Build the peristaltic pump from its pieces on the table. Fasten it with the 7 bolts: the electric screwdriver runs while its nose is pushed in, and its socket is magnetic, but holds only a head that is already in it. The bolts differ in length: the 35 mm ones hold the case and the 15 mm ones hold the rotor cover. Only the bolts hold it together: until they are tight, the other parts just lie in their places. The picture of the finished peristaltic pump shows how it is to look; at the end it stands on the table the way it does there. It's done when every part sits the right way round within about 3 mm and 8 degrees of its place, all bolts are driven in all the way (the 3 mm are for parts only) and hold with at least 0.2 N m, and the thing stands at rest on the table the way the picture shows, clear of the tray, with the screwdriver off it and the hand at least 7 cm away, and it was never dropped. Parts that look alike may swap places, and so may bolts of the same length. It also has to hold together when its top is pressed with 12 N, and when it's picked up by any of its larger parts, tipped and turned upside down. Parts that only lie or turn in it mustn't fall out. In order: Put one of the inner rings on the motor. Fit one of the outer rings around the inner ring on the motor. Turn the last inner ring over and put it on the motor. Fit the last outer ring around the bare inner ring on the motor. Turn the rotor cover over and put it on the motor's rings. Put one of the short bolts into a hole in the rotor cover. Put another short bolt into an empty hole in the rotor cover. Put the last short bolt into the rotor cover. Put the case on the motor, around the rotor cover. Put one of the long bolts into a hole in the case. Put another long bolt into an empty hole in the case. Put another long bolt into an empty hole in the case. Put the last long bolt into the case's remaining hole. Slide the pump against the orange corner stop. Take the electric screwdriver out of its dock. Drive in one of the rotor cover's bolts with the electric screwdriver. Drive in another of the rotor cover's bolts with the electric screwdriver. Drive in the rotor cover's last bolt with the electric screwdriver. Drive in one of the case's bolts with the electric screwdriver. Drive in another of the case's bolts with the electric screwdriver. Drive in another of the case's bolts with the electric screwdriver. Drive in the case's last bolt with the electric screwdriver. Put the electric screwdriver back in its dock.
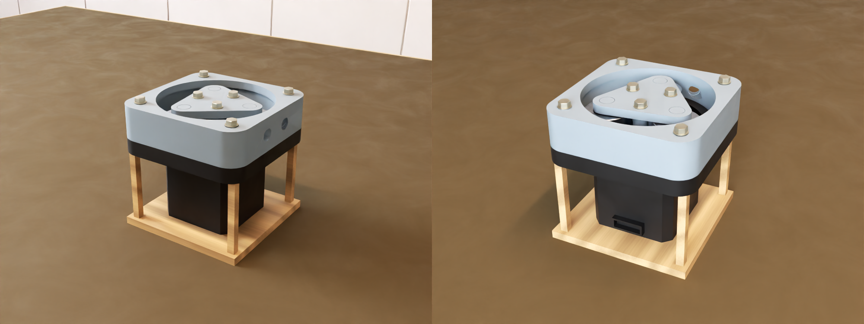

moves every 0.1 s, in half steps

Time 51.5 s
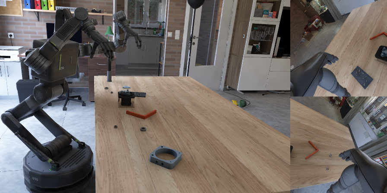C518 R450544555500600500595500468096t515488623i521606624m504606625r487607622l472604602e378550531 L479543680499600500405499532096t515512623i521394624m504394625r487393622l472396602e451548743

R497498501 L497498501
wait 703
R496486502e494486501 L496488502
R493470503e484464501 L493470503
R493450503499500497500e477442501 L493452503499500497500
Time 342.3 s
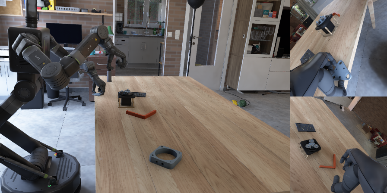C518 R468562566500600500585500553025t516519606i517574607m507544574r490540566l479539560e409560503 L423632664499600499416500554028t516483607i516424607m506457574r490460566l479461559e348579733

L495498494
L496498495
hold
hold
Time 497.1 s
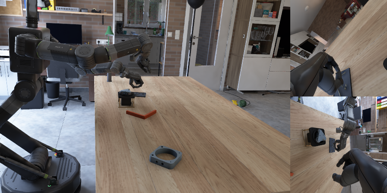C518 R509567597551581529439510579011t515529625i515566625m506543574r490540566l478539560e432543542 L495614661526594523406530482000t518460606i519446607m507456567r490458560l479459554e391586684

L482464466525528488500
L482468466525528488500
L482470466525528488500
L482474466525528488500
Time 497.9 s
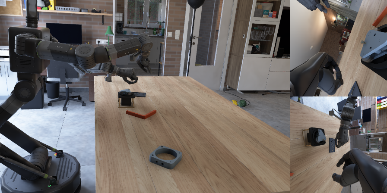C518 R509567597551581529439510579011t515529625i515566625m506543574r490540566l478539560e432543542 L489601646556574538418544536000t518460606i519446607m507456567r490458560l479459554e387586692

L482480470525528488500e491504513
L483480469524528487500
L481482467524528487500
L481484467525528488500
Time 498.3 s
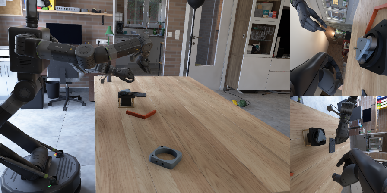C518 R509568597551581529439510579011t515529625i515566625m506543574r490540566l478539560e432543542 L487597640568562538429543556000t518460606i519446607m507456567r490458560l479459554e386586695

L481486467525526488500
L481486467524526487500
L482488470524528487500
L482490470525528488500t499499500
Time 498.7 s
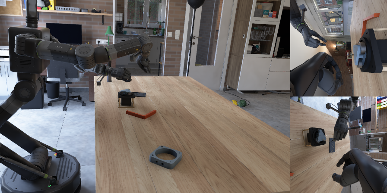C518 R509568597551581529439510579011t515529625i515566625m506543574r490540566l478539560e432543542 L483594632582547533448536578000t518460606i519446607m507456567r490458560l479459554e386584699

L482492473525528488500
L482492470525528488500
L483494469525528488500
L483498469524528487500
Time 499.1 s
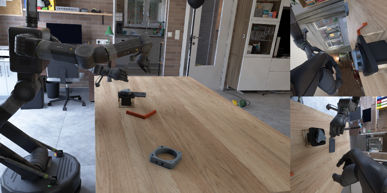C518 R509568597551581529439510579011t515529625i515566625m506543574r490540566l478539560e432543542 L480592625591534523468524592000t518460606i519446607m507456567r490458560l479459554e386581702

L484500470522528489500
L482502470525528488500
L483502471525528488500e514470512
L487506474522526489500
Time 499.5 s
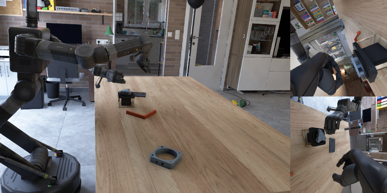C518 R509568597551581529439510579011t515529625i515566625m506543574r490540566l478539560e432543542 L477593618597523509489509599000t518461606i519446607m507456567r490458560l479459554e388576705

L490508476522524489500
L495512479518520491500
L501516484515516493500
L505520486509512497500
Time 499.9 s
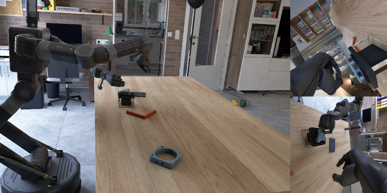C518 R509568597551581529439510579011t515529625i515566625m506543574r490540566l478539560e432543542 L477596614599516498502497600000t517460606i519446607m507456567r490458560l479459554e390573705

L507520493507508497500
L507516497
L504512501
hold
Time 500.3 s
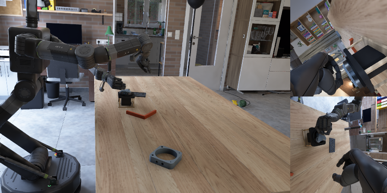C518 R509568597551581529439510579011t515529625i515566625m506543574r490540566l478539560e432543542 L479599613599515496505495600000t517460606i519446607m507456567r490458560l479459554e390575703

L500500500
hold
hold
Lt501498499
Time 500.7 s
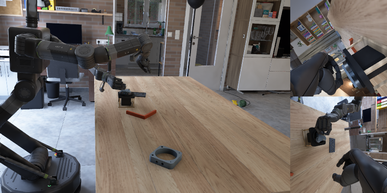C518 R509568597551581529439510579011t515529625i515566625m506543574r490540566l478539560e432543542 L479599613599515496505495600000t517460606i519446607m507456567r490458560l479459554e390575703

hold
hold
hold
hold
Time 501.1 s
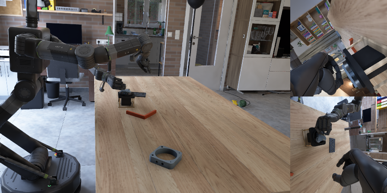C518 R509568597551581529439510579011t515529625i515566625m506543574r490540566l478539560e432543542 L479599613599515496505495600000t518460606i519446607m507456567r490458560l479459554e390575703

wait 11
Lt500499499
hold
hold
hold
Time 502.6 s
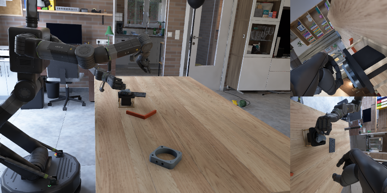C518 R509568597551581529439510579011t515529625i515566625m506543574r490540566l478539560e432543542 L479599613599515496505495600000t518460606i519446607m507456567r490458560l479459554e390575703

hold
hold
hold
hold
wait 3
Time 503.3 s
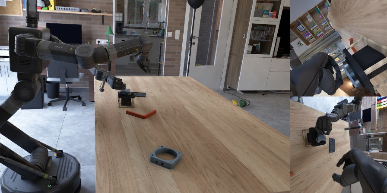C518 R509568597551581529439510579011t515529625i515566625m506543574r490540566l478539560e432543542 L479599613599515496505495600000t518460606i519446607m507456567r490458560l479459554e390575703

hold
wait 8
L498504503
L498510503t499498500
L496512502
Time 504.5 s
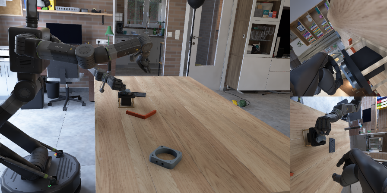C518 R509568597551581529439510579011t515529625i515566625m506543574r490540566l478539560e432543542 L479600613599515496505495600000t518460606i519446607m507456567r490458560l479459554e389576702

L497510501
L497510501
Li500503499
L499500502
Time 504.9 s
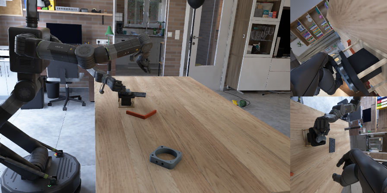C518 R509568597551581529439510579011t515529625i515566625m506543574r490540566l478539559e432543542 L479603613599515496505495600000t517460607i519446608m507456567r490458560l479459554e389578702

hold
hold
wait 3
Lt501498498
hold
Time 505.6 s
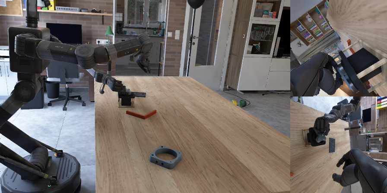C518 R509568597551581529439510579011t515529625i515566625m506543574r490540566l478539560e432543542 L479603613599515496505495600000t517460607i519447608m507456567r490458560l479459554e388578702

hold
Lt500498499
hold
hold
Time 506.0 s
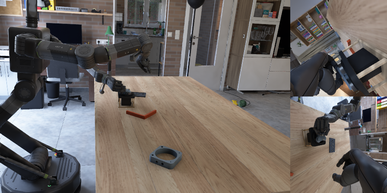C518 R509568597551581529439510579011t515529625i515566625m506543574r490540566l478539560e432543542 L479603613599515496505495600000t518461606i519447608m507456567r490458560l479459554e388578702

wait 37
L497496501
L496494502
L498490503
L499484504
L503478507499498502500
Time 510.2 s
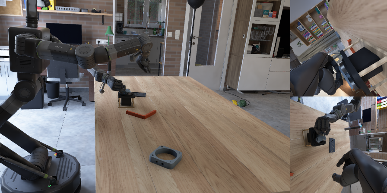C518 R509568597551581529439510579011t515529625i515566625m506543574r490540566l478539560e432543542 L479602613599515496505495600000t518461606i519447608m507456567r490458560l479459554e389577702

L507470517499492504500
L511462530497488508500
L516454543496482509500
L522454559495476514500
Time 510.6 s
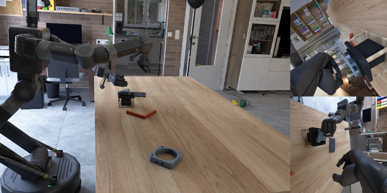C518 R509568597551581529439510579011t515529625i515566625m506543574r490540566l478539560e432543542 L482595619598520504497497600000t518461606i519447608m507456567r490458560l479459554e392569706

L526454574495472518500e518424527
L528456583494470523500
L526460586495468525500
L520468584495468525500
